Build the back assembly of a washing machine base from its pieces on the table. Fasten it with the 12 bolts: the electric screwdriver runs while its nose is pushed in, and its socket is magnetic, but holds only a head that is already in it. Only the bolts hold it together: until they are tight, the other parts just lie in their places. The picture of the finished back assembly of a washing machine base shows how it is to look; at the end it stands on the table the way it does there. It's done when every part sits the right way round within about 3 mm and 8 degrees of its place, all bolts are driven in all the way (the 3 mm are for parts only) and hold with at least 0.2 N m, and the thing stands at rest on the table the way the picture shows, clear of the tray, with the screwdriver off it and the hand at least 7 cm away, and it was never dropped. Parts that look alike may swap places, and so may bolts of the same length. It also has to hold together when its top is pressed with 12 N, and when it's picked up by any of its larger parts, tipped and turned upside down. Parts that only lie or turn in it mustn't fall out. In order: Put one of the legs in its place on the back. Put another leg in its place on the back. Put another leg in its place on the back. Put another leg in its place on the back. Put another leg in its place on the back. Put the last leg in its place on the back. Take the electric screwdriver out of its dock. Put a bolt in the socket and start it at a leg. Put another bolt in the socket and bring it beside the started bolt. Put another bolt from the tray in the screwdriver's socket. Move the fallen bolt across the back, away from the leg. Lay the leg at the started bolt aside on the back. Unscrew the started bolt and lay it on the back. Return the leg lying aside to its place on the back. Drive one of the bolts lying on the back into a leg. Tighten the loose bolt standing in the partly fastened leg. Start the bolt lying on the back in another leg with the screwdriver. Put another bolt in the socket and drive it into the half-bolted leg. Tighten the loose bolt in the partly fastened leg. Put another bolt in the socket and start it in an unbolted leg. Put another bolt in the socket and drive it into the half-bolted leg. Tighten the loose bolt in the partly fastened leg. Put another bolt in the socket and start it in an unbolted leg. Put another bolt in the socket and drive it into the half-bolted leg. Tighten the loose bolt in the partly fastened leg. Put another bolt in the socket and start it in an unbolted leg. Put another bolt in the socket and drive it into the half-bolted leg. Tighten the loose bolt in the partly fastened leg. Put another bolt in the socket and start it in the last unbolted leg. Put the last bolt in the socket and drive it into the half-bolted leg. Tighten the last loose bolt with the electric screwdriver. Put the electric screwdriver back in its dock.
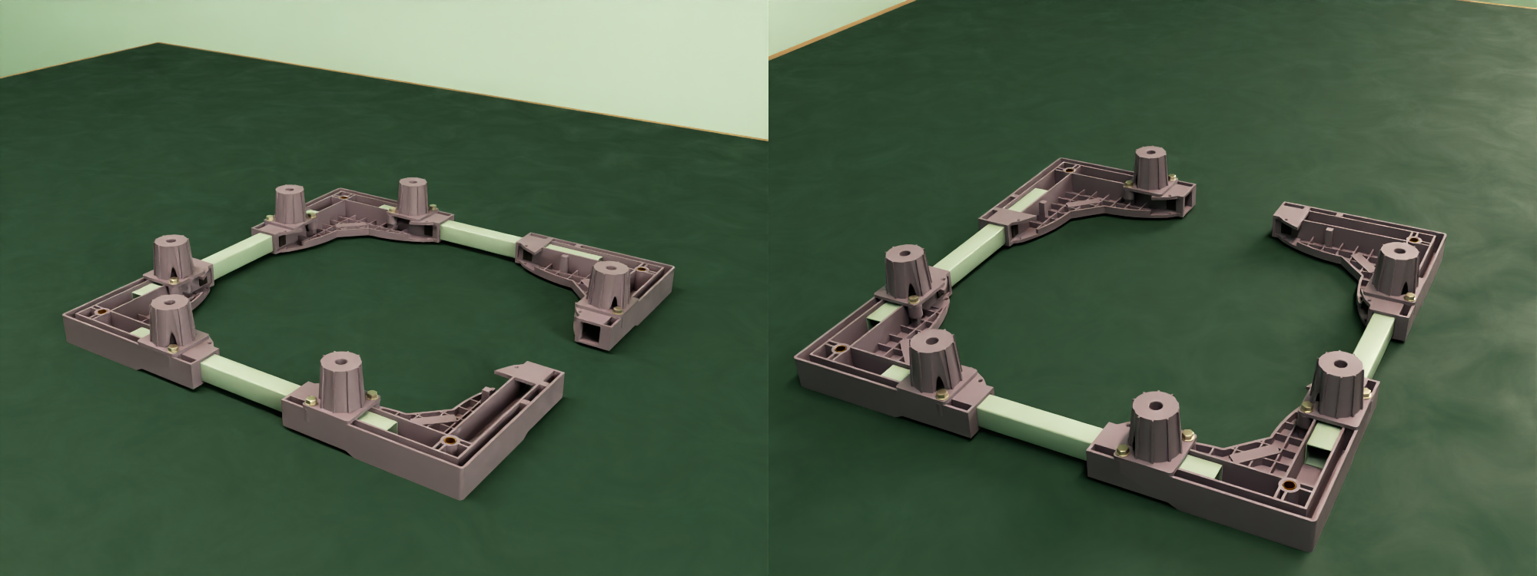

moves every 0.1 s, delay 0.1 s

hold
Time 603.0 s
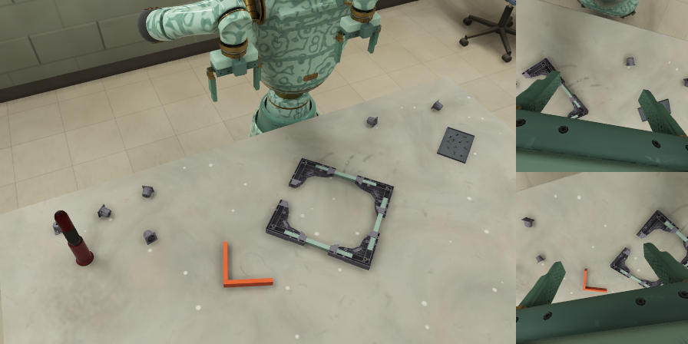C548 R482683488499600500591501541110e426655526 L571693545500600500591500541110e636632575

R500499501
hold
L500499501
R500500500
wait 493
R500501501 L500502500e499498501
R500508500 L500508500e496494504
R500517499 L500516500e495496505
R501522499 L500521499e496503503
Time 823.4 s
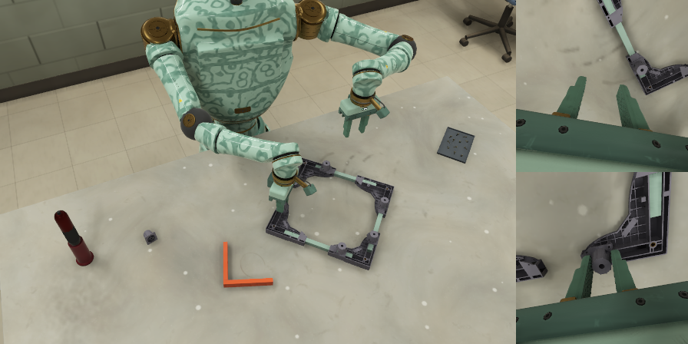C548 R515761453501600502460502408026e452711489 L570734503500600500407500463044e612697560

hold
hold
hold
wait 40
R499499500500499500500
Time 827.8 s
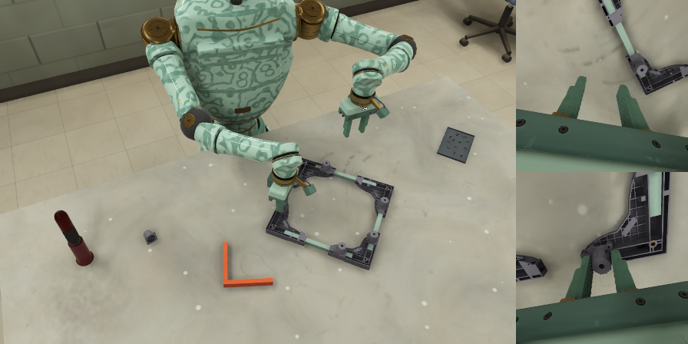C548 R514761453501600502460502408026e452711489 L570734503500600500407500463044e612697560

R499499500500498500500
hold
R499499500500500500518
hold
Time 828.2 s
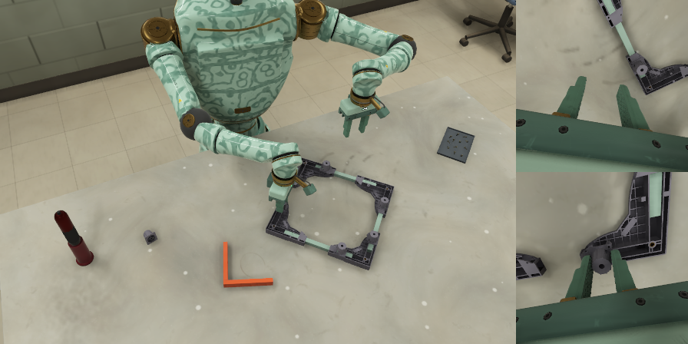C548 R514761453501600502461502408026e452711489 L570734503500600500407500463044e612697560

hold
R500500501
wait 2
R500497501
R500493500
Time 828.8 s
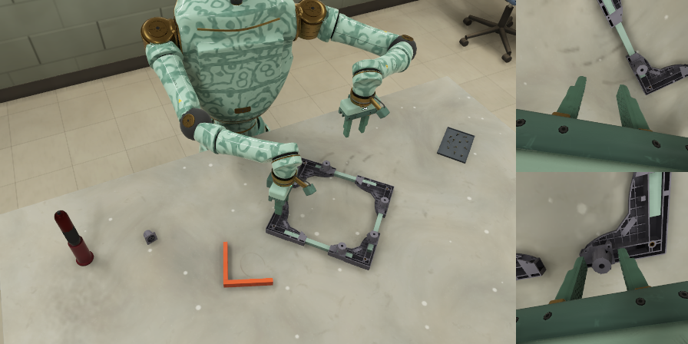C548 R514761453501600502461502408044e452711489 L570734503500600500407500463044e612697560

R499488500
R498481500500501500500
R495477498500506500500
R487479496500515500500
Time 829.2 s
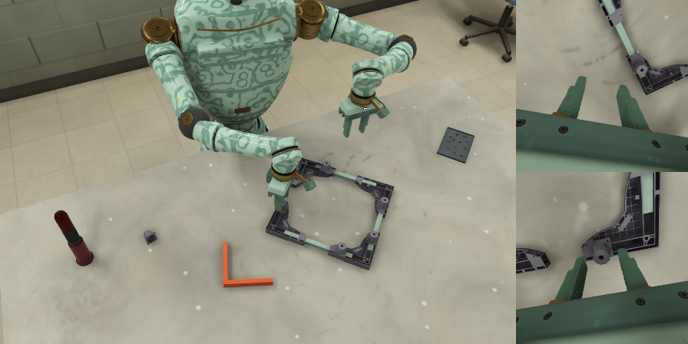C548 R514755452501600502460502409044e451709487 L570734503500600500407500463044e612697560

R477486493500525500505
R466493490500536501500
R459498489500545501500
R456500488500549501500
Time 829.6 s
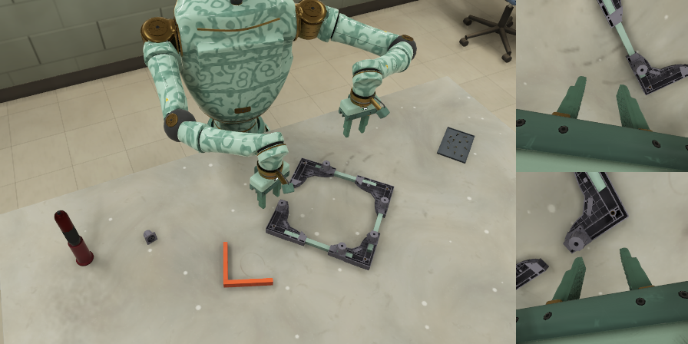C548 R502750449501600501424501435049e442707483 L570734503500600500407500463044e612697560

R456500488500549501500
R456501487501549501500
R456502487501550500500
R455502486500550501500
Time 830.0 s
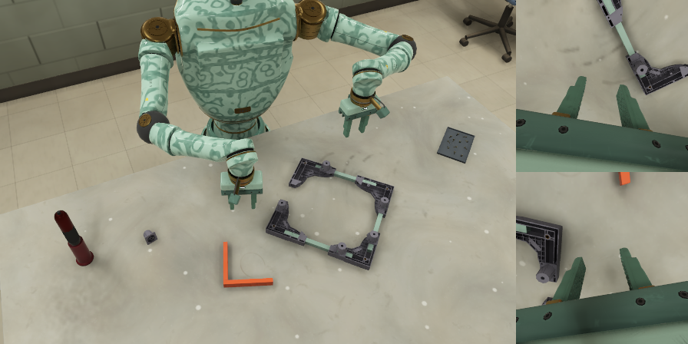C548 R483750443501600500400501504049e424706480 L570734503500600500407500463044e612697560

R455501486500550501505
R456501487500549501500
R455502487500550500503
R455501487500549500500
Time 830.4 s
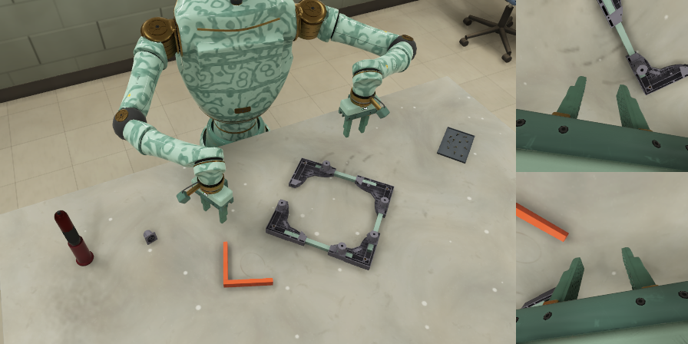C548 R464751437500600499431501572054e408703480 L570734503500600500407500463044e612697560

R455500487500549500500
R455500487500550501500
R455501487501550501500
R456502487500549500500
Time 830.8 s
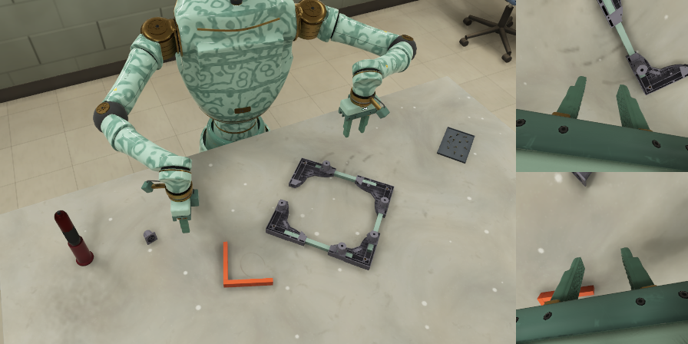C548 R444752431499600499500501600052e395700483 L570734503500600500407500463044e612697560

R457503488500547500503
R461501490500543500500
R468500492500536500500
R477500494499526501500
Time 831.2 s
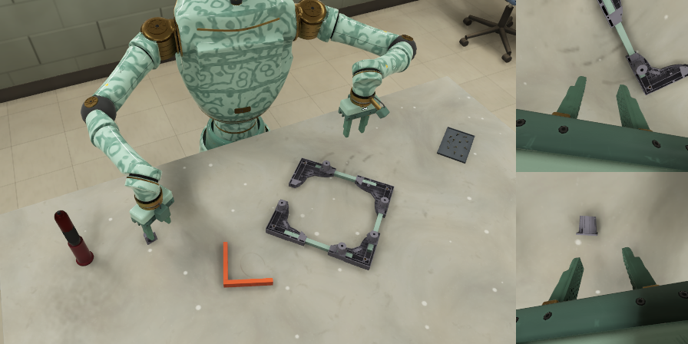C548 R426753426499600500563500577055e387697486 L570734503500600500407500463044e612697560

R487500497499516501500
R494500499500507500500
hold
hold
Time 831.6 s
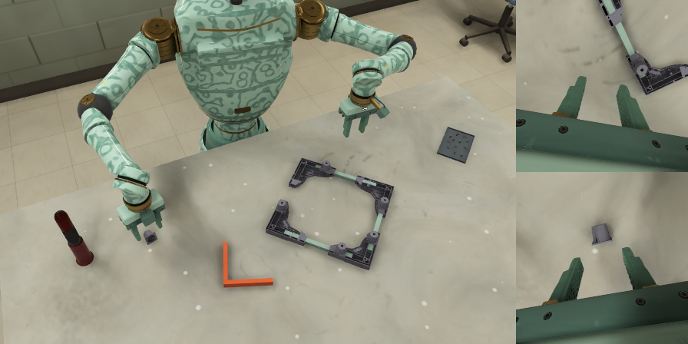C548 R421753424499600500578501562055e384697487 L570734503500600500407500463044e612697560

hold
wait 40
R500501501500500500503
R500504501
R500508502500500500496
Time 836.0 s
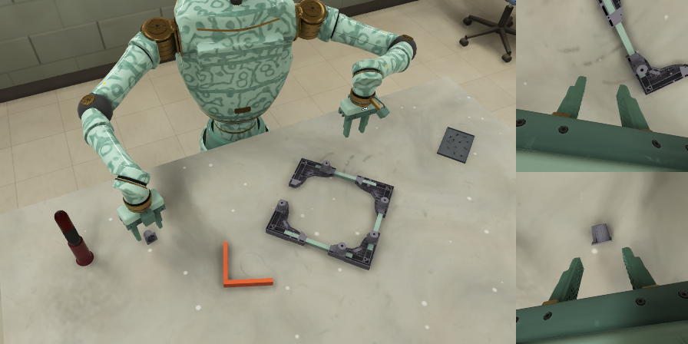C548 R421753424499600500578501563055e384697487 L570734503500600500407500463044e612697560

R500513503
R499516504
R499516503
R499515501
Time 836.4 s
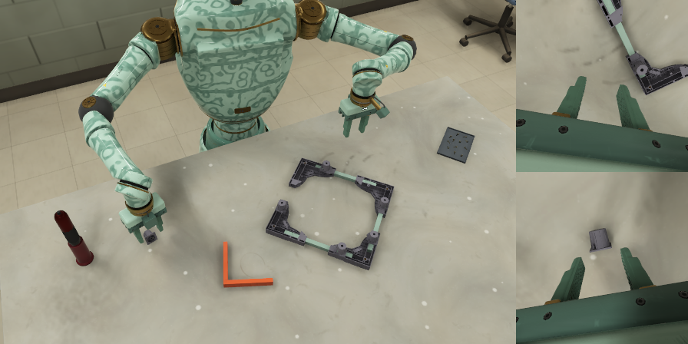C548 R421759425499600500578501563051e384699487 L570734503500600500407500463044e612697560

R500514500
R500511500500500500503
R499508500
R500505500499500500496
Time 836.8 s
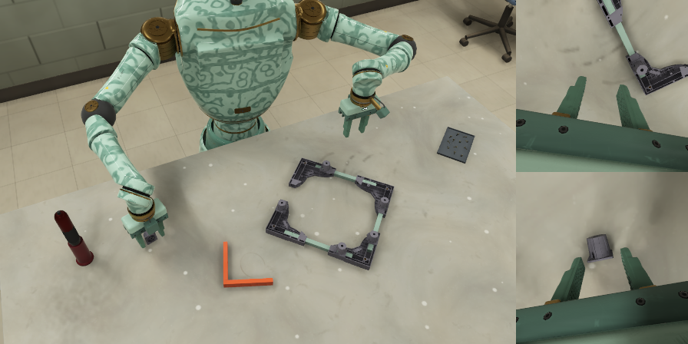C548 R421765426499600501578500563054e385702488 L570734503500600500407500463044e612697560

hold
R499500501
hold
R500500501500500500460
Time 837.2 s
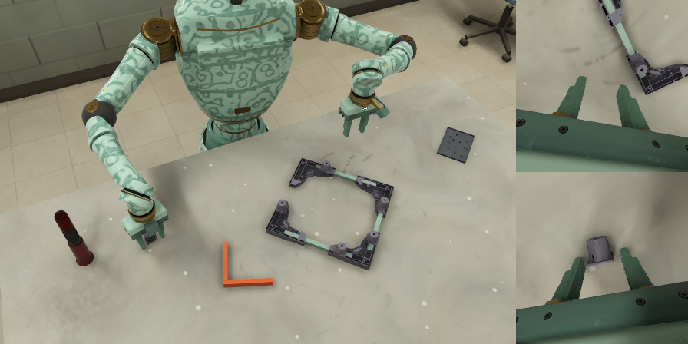C548 R421766425499600500578501563050e385703488 L570734503500600500407500463044e612697560

R500500500500500500460
R500500500500500500490
R500499500500500500490
R500499501500500500490
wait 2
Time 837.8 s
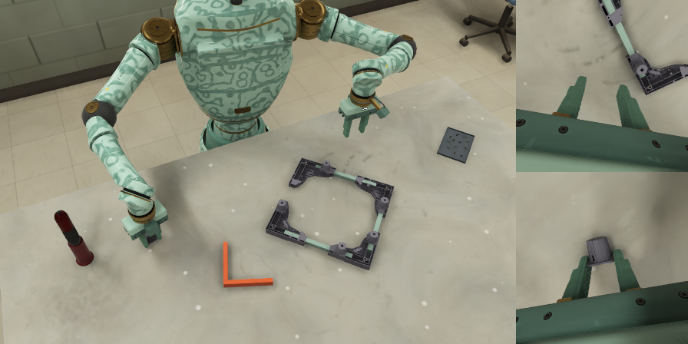C548 R421766426499600500578501563032e385703488 L570734503500600500407500463044e612697560

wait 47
L499499500
R500496500 L495497499499499501500
R500490500 L488494498498498503504
R500482500 L477488494496497506500
R502476500501501499500 L467482490493495509500
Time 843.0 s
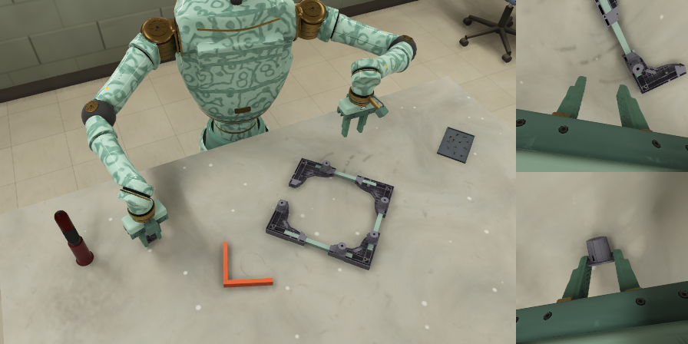C548 R421765425499600500578501563032e385702488 L568732502498600499408498462046e611696559

R509473502503505498500 L460477487492494510500
R519472503505509496500 L456475485492493512500
R529475505507514493500 L454476485492493513500
R537476507510518491500 L452477486492493514500
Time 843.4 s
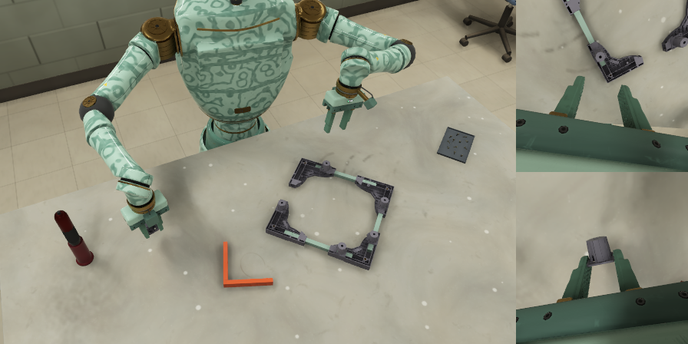C548 R425753426502600504582496557032e386697486 L551723497484598487413480455048e608696551

R542478509512520491500 L452476487492493514500
R545478509514521491500 L452474487493493514505e483505474
R545478509515521491500 L454475487493494513500
R546477509516522492500 L455479487494495512497
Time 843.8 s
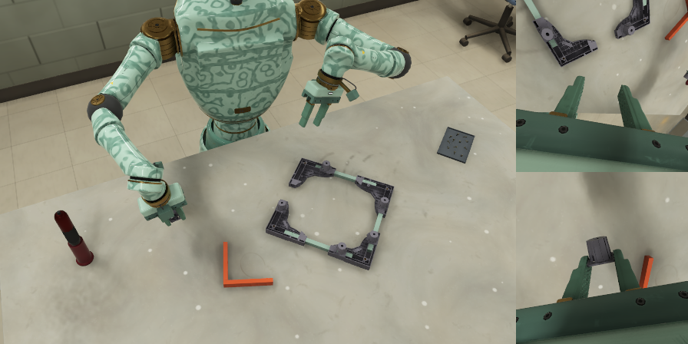C548 R443744429519597518593477528032e394693482 L530713490467591474424458449053e602697540

R546478512516521492500 L461490487495496510500
R544480515517520493500 L470502488496497508500
R542484521518519494500 L478512489497498505500
R540488527519518495500 L485518490
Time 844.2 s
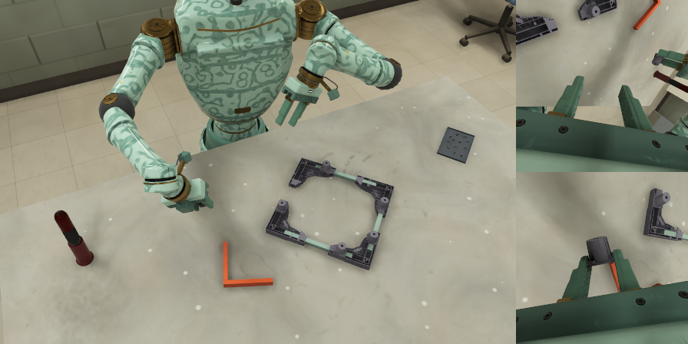C548 R463735434537587532593464490032e403690479 L513708484456583465435444448050e594700531

R537491533519517496500 L491515493
R535493538520516496500 L495510496
R533495540520515497500e493516504 L498505499
R532497539521514497500 L499502500
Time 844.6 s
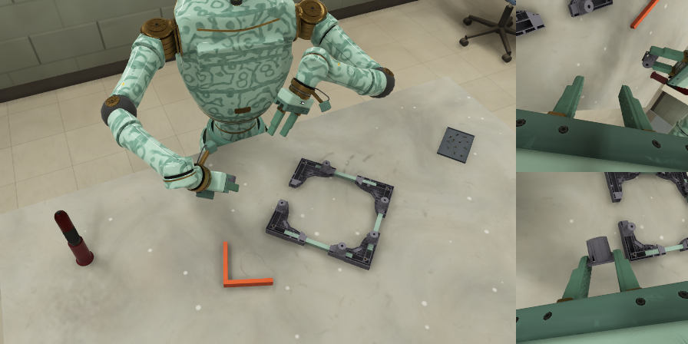C548 R480730448552574544584467456032e403692479 L509714481455582464436443448050e590706529

R533497539522513498500e498523505
R533496539522512498500
R531496537520511499500
R526496532518509499500e503522506
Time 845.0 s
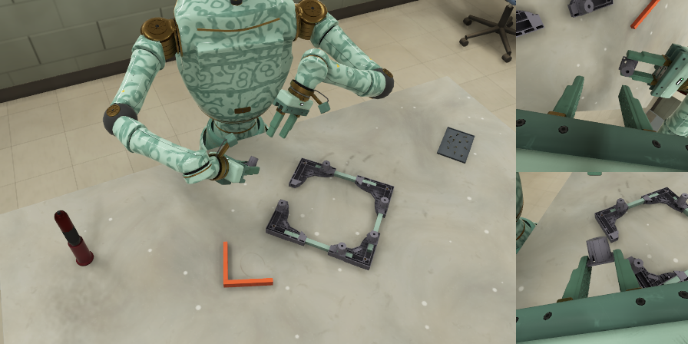C548 R494729465563556553572484432032e402701481 L508715481455582464436443449050e590706529

R519497524514506499500
R513499515509504499500
R507500507504502500500
R502500503
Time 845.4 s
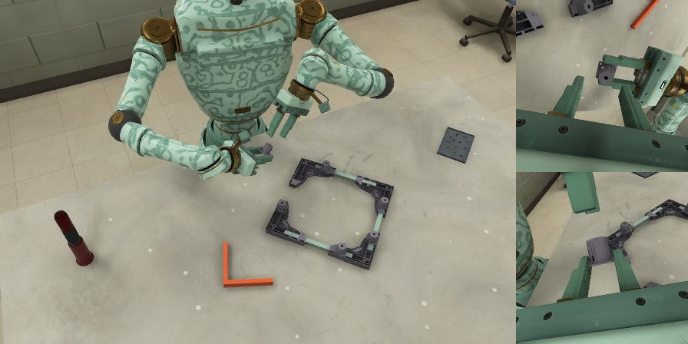C548 R503728475569544557564500423032e404707482 L508715481455582464436443449050e590706529

hold
hold
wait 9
L498502499
L496505498e494508498
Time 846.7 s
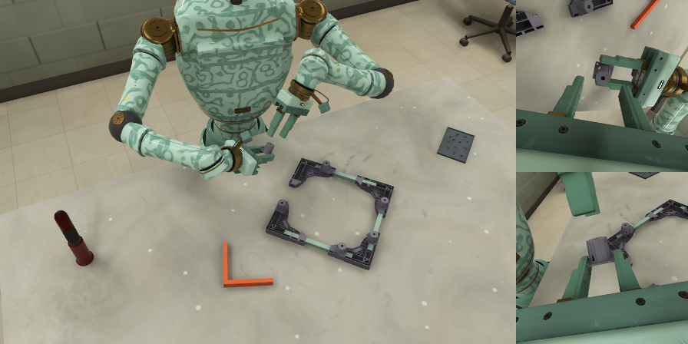C548 R504728476569544557564500423032e404708482 L508715481455582464436443449050e590706529

L494509496499499500500
L493512494
L492514494
L493513495
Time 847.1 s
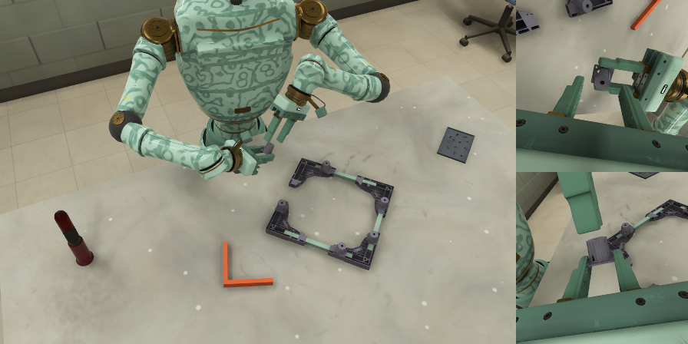C548 R504728476569544557564500423032e404708482 L506719479456582463437442449050e587710529

L495510496
L497505498
L498502499
L499501500
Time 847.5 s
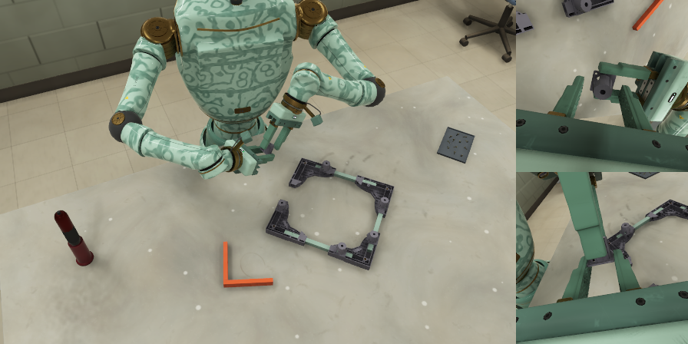C548 R504728476569544557564500423032e404708482 L504723477456582463437442449050e584713528

hold
hold
L500499501500499500460
L500499501500499500460
